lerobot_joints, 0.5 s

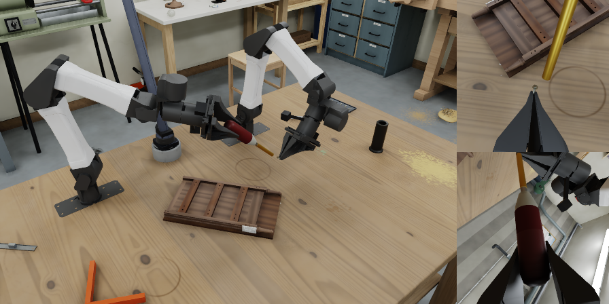R joints 53 -12 127 -15 93 33, 318 65 234, 63 75 -18, -59 62 53, 35. L joints -11 8 116 61 53 72, 347 218 95, 5 -60 -80, -99 5 -10, 2. Camera 1027 -464 782, -67 47 -58, 59 81 -2
{"right_j1.pos": 52.8, "right_j2.pos": -12.1, "right_j3.pos": 127.2, "right_j4.pos": -14.8, "right_j5.pos": 92.9, "right_j6.pos": 32.9, "right_grip.pos": 47, "left_j1.pos": -11.3, "left_j2.pos": 8.2, "left_j3.pos": 116.0, "left_j4.pos": 60.7, "left_j5.pos": 52.9, "left_j6.pos": 72.4, "left_grip.pos": 3}

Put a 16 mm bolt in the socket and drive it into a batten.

{"right_j1.pos": 52.8, "right_j2.pos": -12.1, "right_j3.pos": 127.2, "right_j4.pos": -14.8, "right_j5.pos": 92.9, "right_j6.pos": 32.8, "right_grip.pos": 40, "left_j1.pos": -10.5, "left_j2.pos": 6.6, "left_j3.pos": 117.3, "left_j4.pos": 60.4, "left_j5.pos": 52.9, "left_j6.pos": 73.4, "left_grip.pos": 1}
